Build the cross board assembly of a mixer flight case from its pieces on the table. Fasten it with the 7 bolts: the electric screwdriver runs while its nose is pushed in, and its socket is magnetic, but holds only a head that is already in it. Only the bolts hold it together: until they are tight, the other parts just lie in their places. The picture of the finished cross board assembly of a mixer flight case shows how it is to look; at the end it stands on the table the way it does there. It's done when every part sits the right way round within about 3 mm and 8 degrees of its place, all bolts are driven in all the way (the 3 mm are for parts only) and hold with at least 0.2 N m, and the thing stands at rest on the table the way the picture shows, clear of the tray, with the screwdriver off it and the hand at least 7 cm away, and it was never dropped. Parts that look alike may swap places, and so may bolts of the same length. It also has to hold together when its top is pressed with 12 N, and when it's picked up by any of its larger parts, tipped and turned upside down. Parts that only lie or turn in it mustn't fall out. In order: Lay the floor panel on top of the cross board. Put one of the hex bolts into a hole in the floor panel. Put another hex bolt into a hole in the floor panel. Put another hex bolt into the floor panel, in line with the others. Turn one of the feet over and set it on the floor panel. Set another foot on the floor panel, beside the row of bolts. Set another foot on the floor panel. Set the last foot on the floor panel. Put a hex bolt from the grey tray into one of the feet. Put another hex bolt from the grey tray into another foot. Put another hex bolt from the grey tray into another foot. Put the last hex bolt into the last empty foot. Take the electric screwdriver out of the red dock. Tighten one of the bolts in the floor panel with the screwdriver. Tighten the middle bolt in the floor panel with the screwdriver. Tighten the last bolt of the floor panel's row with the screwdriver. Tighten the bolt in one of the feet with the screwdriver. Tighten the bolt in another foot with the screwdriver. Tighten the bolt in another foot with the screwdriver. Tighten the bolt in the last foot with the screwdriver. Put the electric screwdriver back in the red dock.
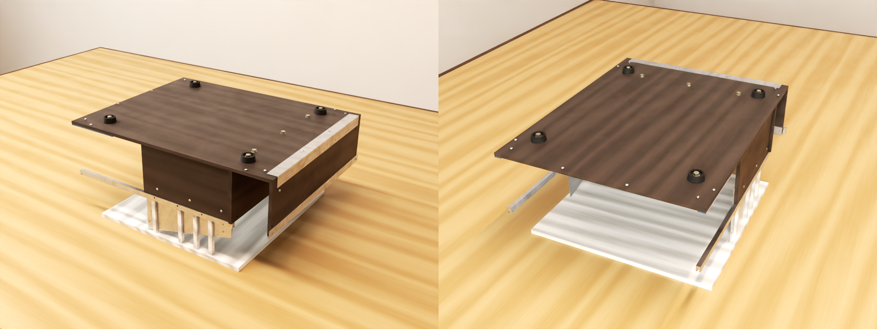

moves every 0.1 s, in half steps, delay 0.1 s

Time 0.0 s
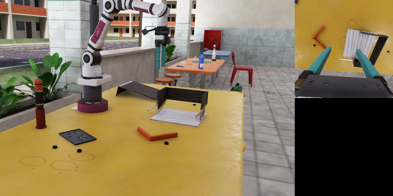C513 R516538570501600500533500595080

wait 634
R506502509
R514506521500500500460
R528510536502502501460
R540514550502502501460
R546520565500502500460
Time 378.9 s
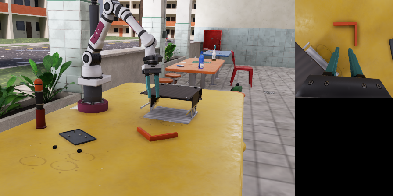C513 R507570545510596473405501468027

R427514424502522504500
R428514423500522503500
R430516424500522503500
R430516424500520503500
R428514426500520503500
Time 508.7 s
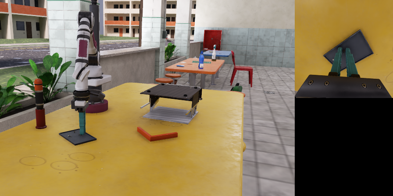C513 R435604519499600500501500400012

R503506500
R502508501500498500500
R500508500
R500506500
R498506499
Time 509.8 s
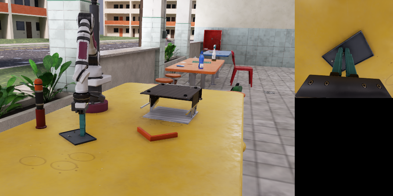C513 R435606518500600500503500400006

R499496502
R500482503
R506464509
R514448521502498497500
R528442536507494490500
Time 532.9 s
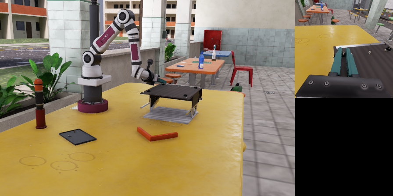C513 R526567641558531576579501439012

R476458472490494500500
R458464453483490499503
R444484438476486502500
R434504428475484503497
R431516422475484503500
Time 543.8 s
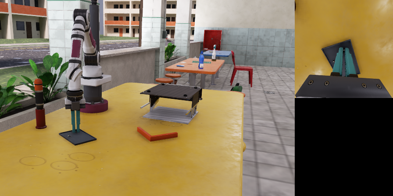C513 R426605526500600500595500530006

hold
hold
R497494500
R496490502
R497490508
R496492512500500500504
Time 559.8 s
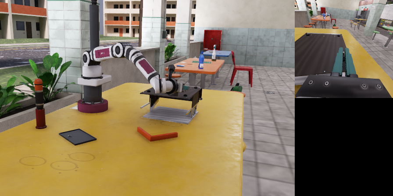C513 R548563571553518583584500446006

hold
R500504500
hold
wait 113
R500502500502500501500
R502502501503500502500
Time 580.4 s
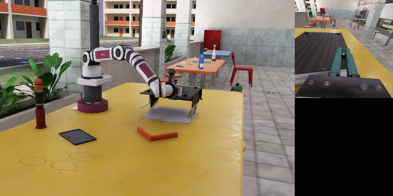C513 R548564571553518583584501446012

R452456486480488493500
R438474483474484491500
R430492480470480490503
R427502477469476491500
R428510476469476491500
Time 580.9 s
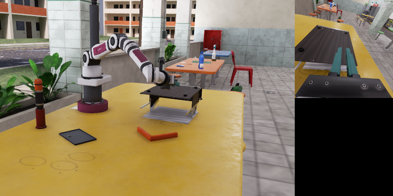C513 R534557567545532583589485458012

R428514476469476491500
R425518473469474491503
R425522473469474491503
R424524475472474491496
R427526474472472491500
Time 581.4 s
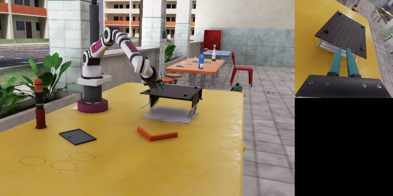C513 R515562560532552579593468484015

R428526473470472493500
R427526470472472494506
R425524466473472492500
R425520463473472492500
R427518464472470494500
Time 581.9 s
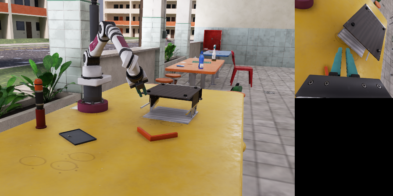C513 R493568551518570569590459518011

R428520463472470494500
R428522463475470493500
R423524462475470493500
R423524462475470493500
R423520459475470493500
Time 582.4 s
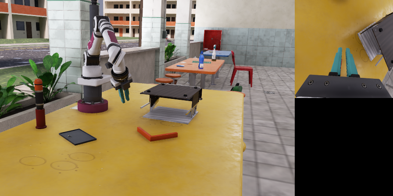C513 R476573542508583556579461547011

R425518456474470495500
R427518454474468495500
R425520456475468493500
R424522458476470495500
R426524459475470496500
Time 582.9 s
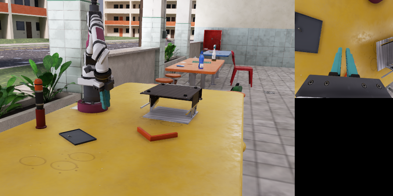C513 R456578531502593537560469574011

R427524457474468495500
R427526457474468495500
R426528459475470496500
R426530459475470496500
R429538458475470496500
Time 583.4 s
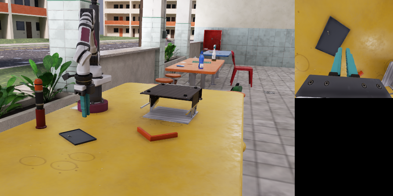C513 R436585520499599516536485592011

R433548462477472497500
R449562471481478498500
R468566483487486500500
R485554494
R494536498
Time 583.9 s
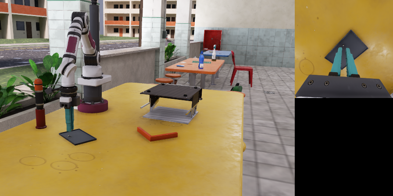C513 R423600513500600501517499598011

R500518500497500500500
hold
R500500500
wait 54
R500502500
R501504498500498500500
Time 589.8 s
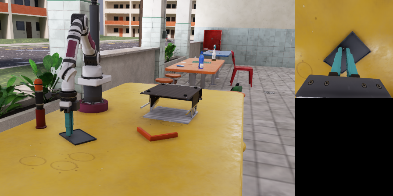C513 R423603513500600500517500598011

R501506498
R500508500500498500500
R500508500
R500508500
R501506498
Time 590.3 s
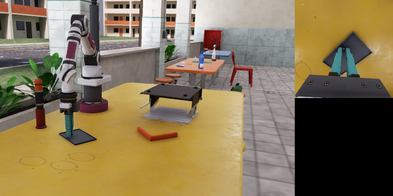C513 R423605513500600500516500599011

hold
hold
R500500500500500500489
hold
hold
hold
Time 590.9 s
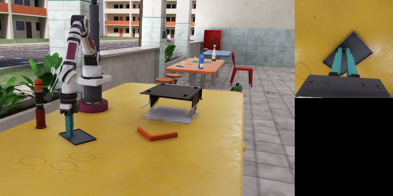C513 R423606513500600500516500599007

hold
R502498501
R506496502
R512496504
R517498508500502500500
R514502508
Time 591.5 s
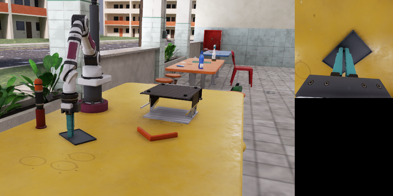C513 R425605513500600500516500599006

R509504504500502500514
R506504502500500500505
R502502501
hold
hold
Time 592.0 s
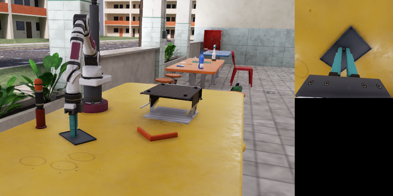C513 R427606514500600500517500599011

R497492500
R493486500
R486488502
R482492504500500500504
R485496504
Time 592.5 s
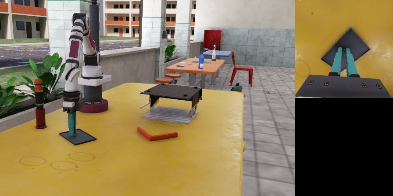C513 R425604515500600500517500599011

hold
hold
R500500500500500500497
hold
hold
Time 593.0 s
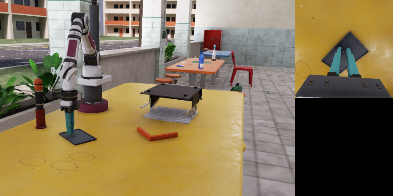C513 R423603515500600500517500599015

hold
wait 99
R503502500
R503506500500496500500
R503508500
R501508498500498500500
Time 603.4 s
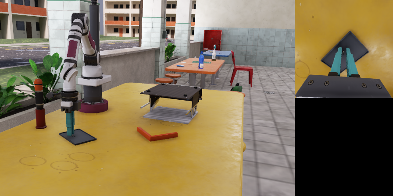C513 R423604515500600500515500599012

R501508498
R500510500
hold
hold
R500504500500500500488
hold
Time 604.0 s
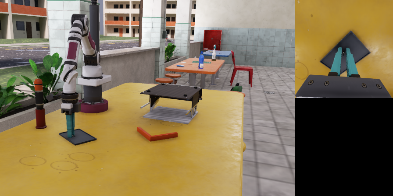C513 R424606515500600500515500599012

hold
R498504499500500500500
R498494499
R500480500
R505460506502502501500
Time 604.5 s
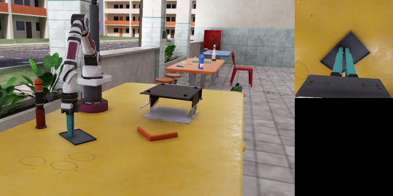C513 R423605515500600500515500599006

R514442515508506503500
R525436527514512508500
R541438539522518511500
R551444549525524514500
R555450557526526515500
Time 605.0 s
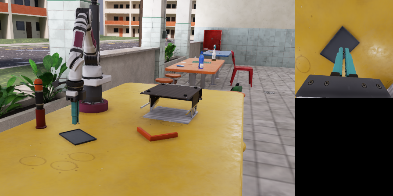C513 R430590522494599510525491596006

R554456558526524515500
R552466557528524516500
R552468557527526518500
R552468560525526517500
R554468561525526517500
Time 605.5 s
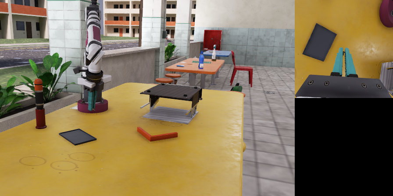C513 R444579537484593534549477584006

R557470561524526518500
R558470559525526519500
R560470556525526517500
R559472555525526517500
R556474555524526518500
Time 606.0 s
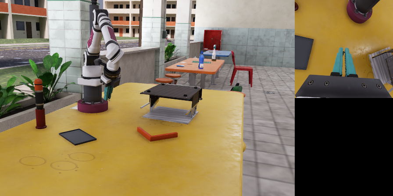C513 R458572551480582554568472567006

R555474557525526519500
R556474555527526518500
R556474555527524518500
R556474555524524518500
R556474555524524518500
